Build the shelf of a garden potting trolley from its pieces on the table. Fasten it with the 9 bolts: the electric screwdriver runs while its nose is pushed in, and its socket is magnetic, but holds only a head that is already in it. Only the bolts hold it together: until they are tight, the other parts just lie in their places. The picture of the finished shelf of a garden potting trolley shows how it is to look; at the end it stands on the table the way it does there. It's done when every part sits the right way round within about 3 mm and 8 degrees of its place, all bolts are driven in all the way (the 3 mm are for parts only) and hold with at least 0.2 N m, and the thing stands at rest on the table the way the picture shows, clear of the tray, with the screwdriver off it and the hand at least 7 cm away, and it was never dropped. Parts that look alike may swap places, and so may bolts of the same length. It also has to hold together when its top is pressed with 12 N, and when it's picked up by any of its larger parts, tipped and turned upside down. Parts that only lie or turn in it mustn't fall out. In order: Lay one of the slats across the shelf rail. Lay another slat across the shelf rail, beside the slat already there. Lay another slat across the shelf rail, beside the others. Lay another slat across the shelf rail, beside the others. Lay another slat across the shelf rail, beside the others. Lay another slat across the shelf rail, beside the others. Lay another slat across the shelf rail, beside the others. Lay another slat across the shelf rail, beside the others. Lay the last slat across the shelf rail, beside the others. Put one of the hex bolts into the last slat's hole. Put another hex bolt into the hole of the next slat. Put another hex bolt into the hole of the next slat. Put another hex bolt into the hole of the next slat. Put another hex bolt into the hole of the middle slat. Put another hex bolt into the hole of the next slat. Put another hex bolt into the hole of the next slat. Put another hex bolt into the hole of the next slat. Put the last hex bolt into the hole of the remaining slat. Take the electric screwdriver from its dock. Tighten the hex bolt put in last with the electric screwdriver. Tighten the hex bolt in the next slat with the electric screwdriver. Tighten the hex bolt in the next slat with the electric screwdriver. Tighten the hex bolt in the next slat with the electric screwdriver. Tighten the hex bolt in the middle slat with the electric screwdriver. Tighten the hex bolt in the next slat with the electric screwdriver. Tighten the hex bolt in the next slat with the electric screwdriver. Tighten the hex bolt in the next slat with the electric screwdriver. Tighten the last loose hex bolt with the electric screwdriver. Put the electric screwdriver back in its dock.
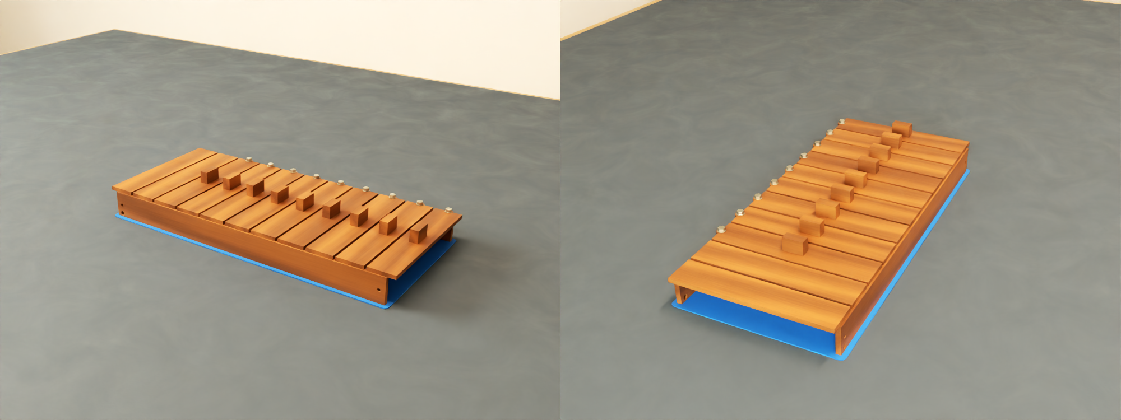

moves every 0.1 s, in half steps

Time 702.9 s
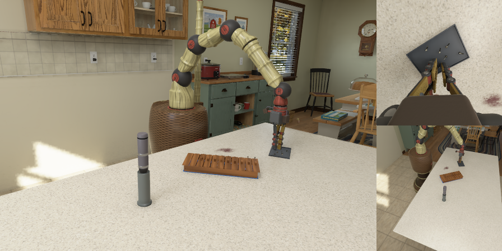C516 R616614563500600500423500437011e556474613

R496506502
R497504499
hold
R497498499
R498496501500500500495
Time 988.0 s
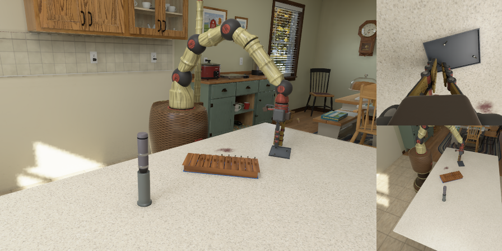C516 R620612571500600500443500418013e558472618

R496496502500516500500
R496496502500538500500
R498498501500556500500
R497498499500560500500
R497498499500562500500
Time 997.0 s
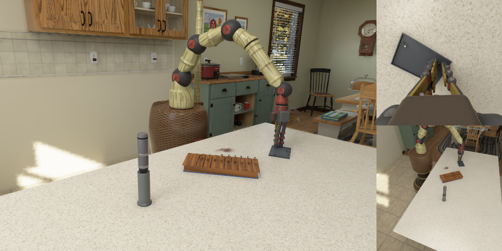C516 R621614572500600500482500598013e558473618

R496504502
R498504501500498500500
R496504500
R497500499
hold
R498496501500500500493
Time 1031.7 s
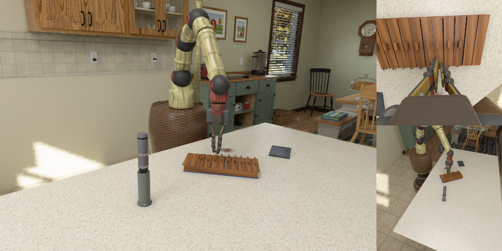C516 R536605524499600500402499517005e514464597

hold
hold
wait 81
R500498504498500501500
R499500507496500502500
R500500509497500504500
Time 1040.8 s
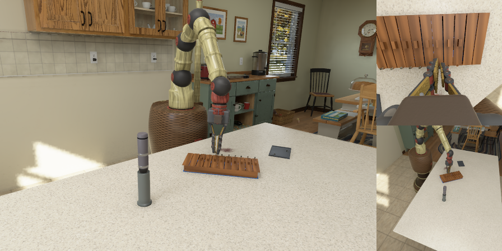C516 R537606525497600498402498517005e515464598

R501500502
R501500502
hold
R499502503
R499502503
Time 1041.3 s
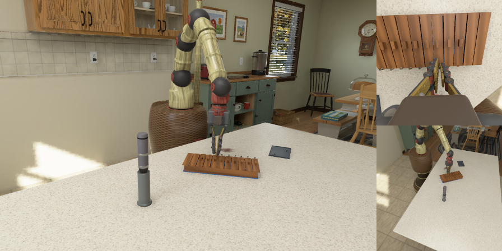C516 R537607525497600498402498517005e515464598

R499496503
hold
hold
hold
hold
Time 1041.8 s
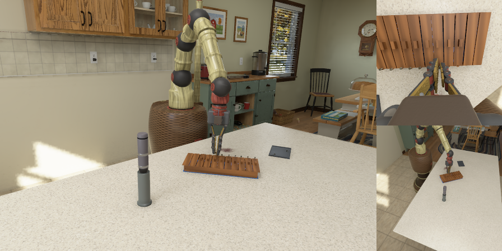C516 R537607525497600498402498517005e515464598

hold
hold
hold
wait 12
R499494503
R499492503
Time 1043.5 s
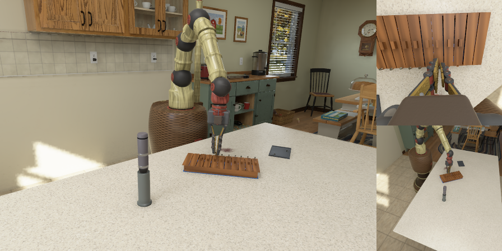C516 R537606525497600498402498517005e515464598

R499492503
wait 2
R501498502
R501500502
R500502504
R500502504
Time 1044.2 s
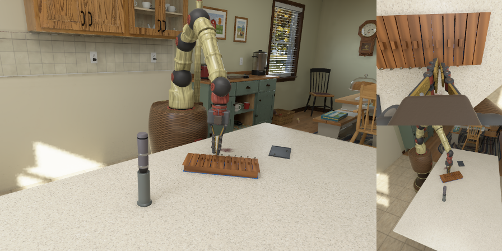C516 R537607525497600498402498517005e515464598

R499502503
hold
R498500501
R499500503
R499500503
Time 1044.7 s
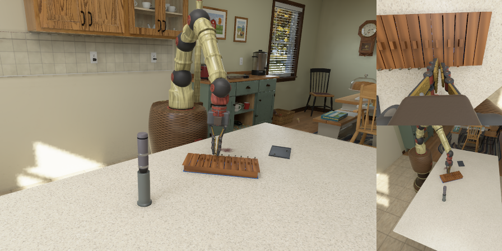C516 R536608525497600498402498517005e515465598

R499500503
hold
R499500503
R499500503
R499500503
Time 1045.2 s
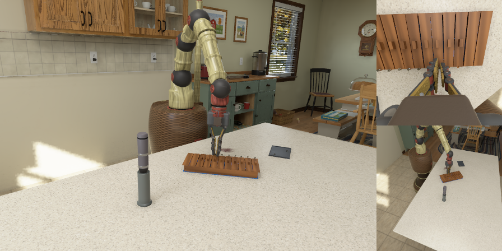C516 R536608525497600498402498517005e515465597

R499500503
R501502502
R499496503
hold
hold
hold
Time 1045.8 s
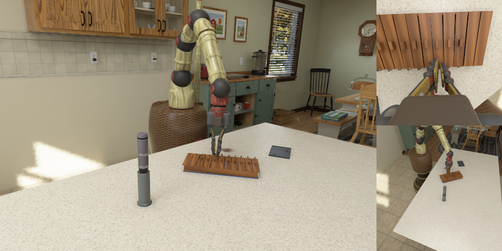C516 R536608525497600498402498517005e515465597

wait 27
R501498502500500500505
hold
hold
hold
R499490503
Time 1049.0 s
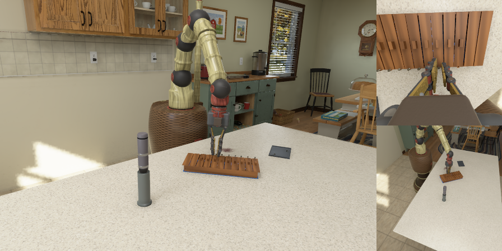C516 R536609525497600498402498517011e515465597

R499472503
R510456506500498500500
R539458518502490499500
R571468530502480499540
R590482540504472498540
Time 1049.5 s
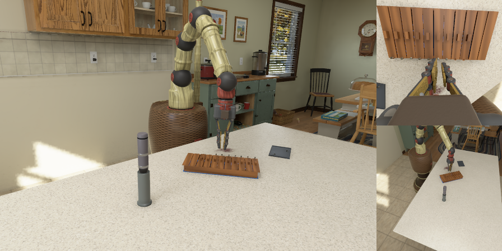C516 R546601529498600499400498508011e518461602

R598488542503470496540
R599494544503470496540
R600496546503470496540
R600498546504470495540
R599498544504470495540
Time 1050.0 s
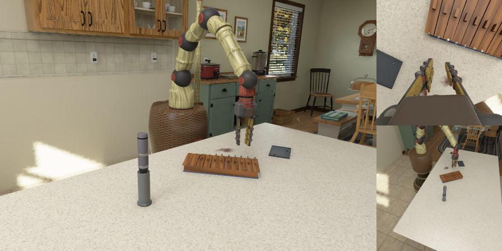C516 R571600540500600501402500481037e529461606

R597496545503470494533
R597494545502470495500
R595496546502472495500
R596498548502472495500
R597498545503472494500
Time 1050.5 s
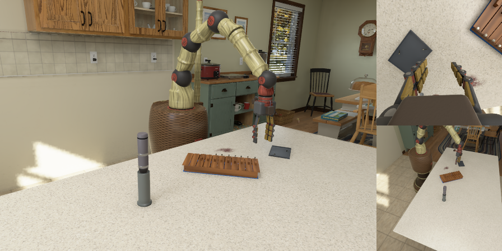C516 R597600552502600503410504457065e540464610

R599496544503472494500
R601498543503474494500
R601500543501474493500
R598504542501474493500
R593512541501476493500
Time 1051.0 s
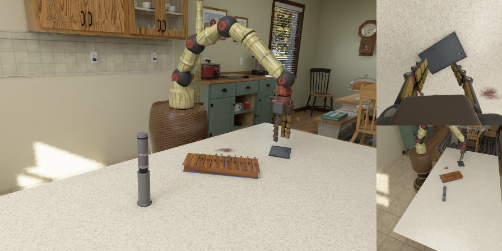C516 R620601562505600505421507439065e553469614

R584518537502478495500
R569526531502482495500
R548530522502486495500
R528532514502490495500
R513524507
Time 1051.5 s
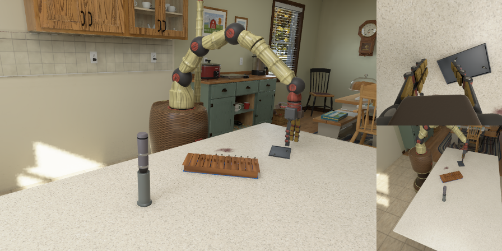C516 R637609569507599508432510428065e562478615

R504514503501498497500
R498506501
R497502499
R498502501
hold
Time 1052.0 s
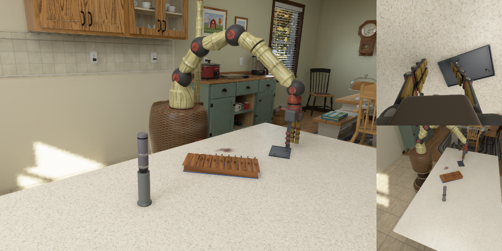C516 R637611569508599508432511427065e563479614

hold
R498498501
hold
hold
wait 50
R497498499
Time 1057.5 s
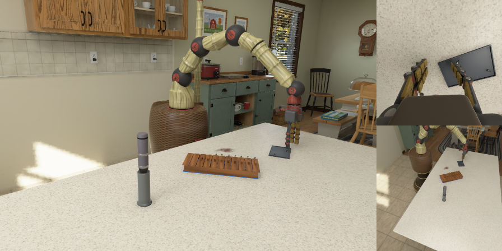C516 R637612570508599508432511427065e564480614

R498500501
R498504501
R498504501
R496506502
R496504500
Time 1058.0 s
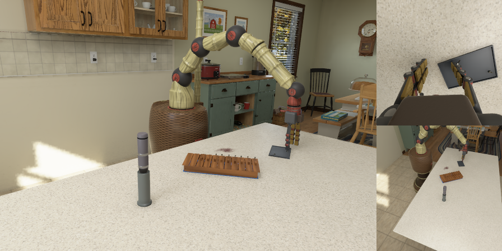C516 R637614570508599508432511427065e564481614

R495502498
R493498495
R492496493
R489496492
R489496492
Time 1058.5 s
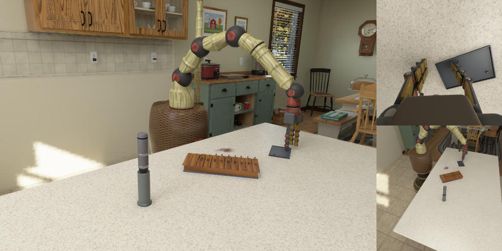C516 R636614568508599508432511427065e564481613

R490496494
R494492497
R497488499
R498486501
R498486501
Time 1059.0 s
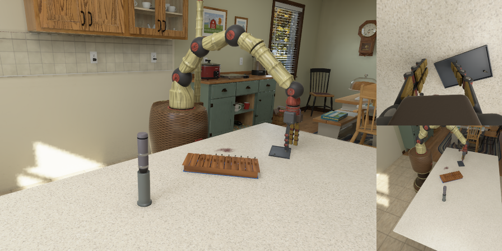C516 R635613568508599508432511427065e563480613

R497488499
R497492499
hold
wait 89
R496496500500498500460
R486496491496488502460
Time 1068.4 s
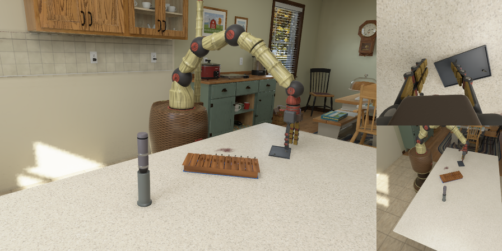C516 R635612567508599508433511427065e563479613

R475496479493476504460
R466496471489466506500
R462498468488460507460
R472498477489464506464
R481498485494474506500
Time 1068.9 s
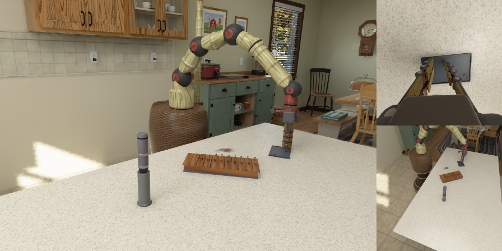C516 R628612561502600501457502410027e561479612

R489498492496484505500
R493498495
R495498498
R495498498
R495498498
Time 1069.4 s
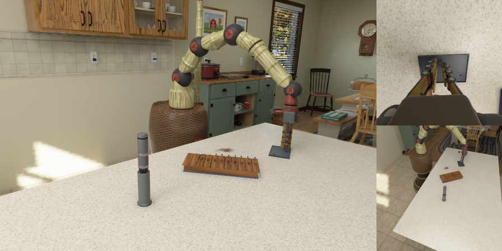C516 R627612560500600499461500408013e561479612

hold
hold
R497496499
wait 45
R495496498
R494496497
R493496495
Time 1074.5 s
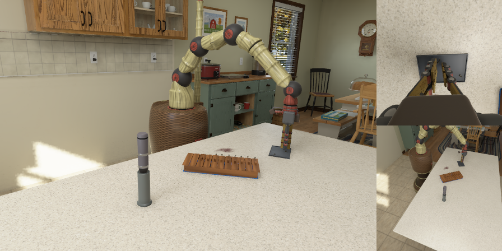C516 R626612559500600499461500408013e561479612

hold
hold
hold
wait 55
R497496499502496499500
R498496501502478499500
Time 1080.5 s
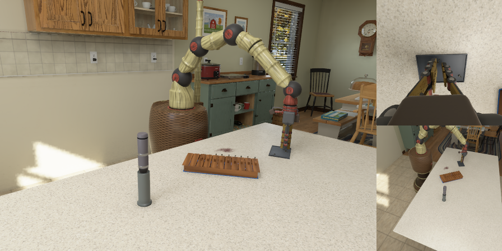C516 R626612558500600500463500407013e561479611

R498498501500456500500
R497498504500442500500
R497496504500440500500
R498496501500440500500
R498496501499440498500
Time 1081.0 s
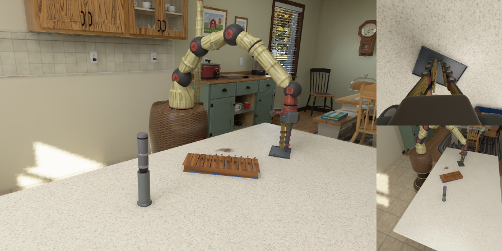C516 R626612559500600500513500401013e561479611

R498496501500440500500
R498496501500440500500
R499496503500440500500
R499496503500440500500
R498496501500440500500
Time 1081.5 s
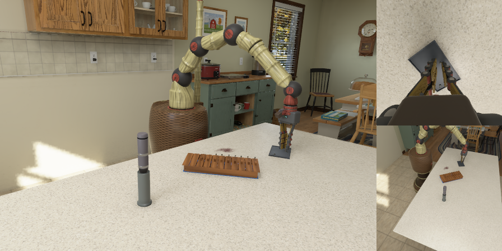C516 R627612559500600500561500421013e561479612

R498496501500440500500
R498498501502440499500
R499496503502440499500
R499496503500440500500
R497496504499440498500
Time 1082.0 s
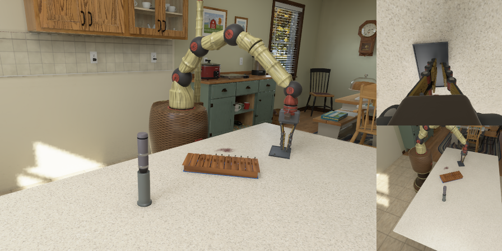C516 R627612560499600500593501463013e561479612

R497496504499440498500
R496496502500442500500
R498496501500442500500
R498498501500440500500
R498498501500440500500
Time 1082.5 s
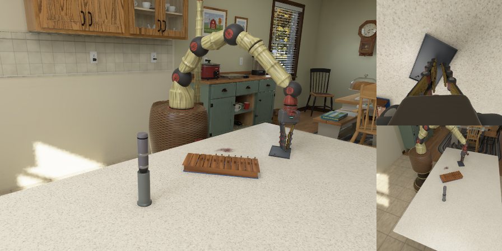C516 R627613560500600500599500515013e561479612

R499496503500440500500
R499496503500440500500
R498496501500444500500
R496496502500464500500
hold
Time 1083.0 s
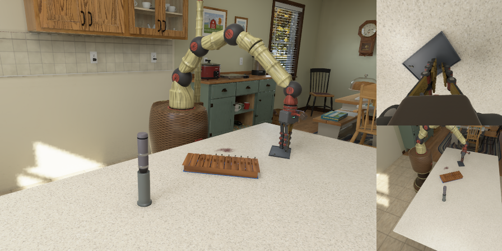C516 R627613560499600499584501554013e561479612

hold
hold
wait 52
R497498499
R497500499
R498502501
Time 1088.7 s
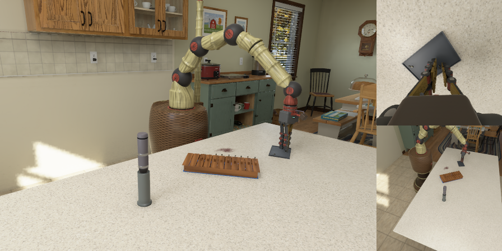C516 R627613560499600499584501554013e561479612

R498504501
R498506501
R498506501502500499500
R497506499
R497504499
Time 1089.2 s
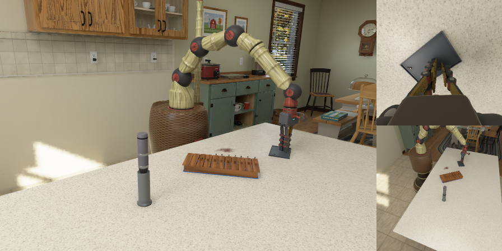C516 R627615560500600500584500554013e562480611

R496502502
R496500502
hold
hold
R498496501500500500493
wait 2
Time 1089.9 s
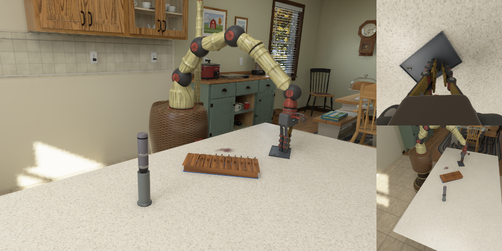C516 R627616561499600500584500554013e562481611

R497496499
hold
hold
R498496501499500498497
hold
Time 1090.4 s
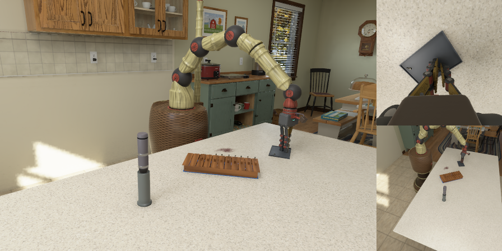C516 R627616560500600500584500554006e562481611

hold
hold
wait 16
R497492499
R497480499
R493464499500510500500
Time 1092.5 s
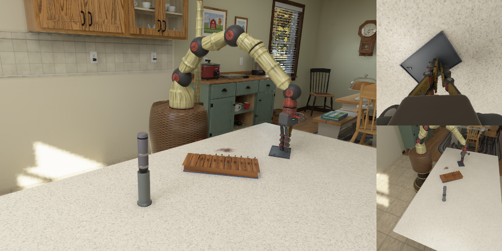C516 R627615560500600500584500554006e562480612

R482448496500532500500
R466446491500552500500
R451454485500560500500
R440468482502562499500
R437478480502562499500
